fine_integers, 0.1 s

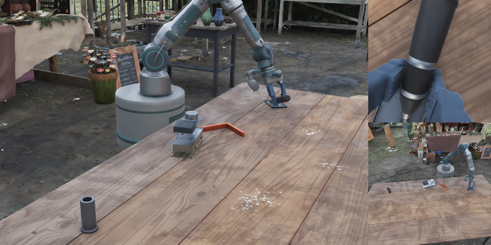R 568 243 37, 39 -10 -91, -70 -68 -22, 30. Base. Camera 1213 -1797 703, -46 82 -34, 87 49 1
56849,24270,3694,-27496,12203,-6290,3009,0,0,0

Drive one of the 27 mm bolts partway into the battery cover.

56660,24324,3856,-28556,13062,-5601,25,-4,-1,1
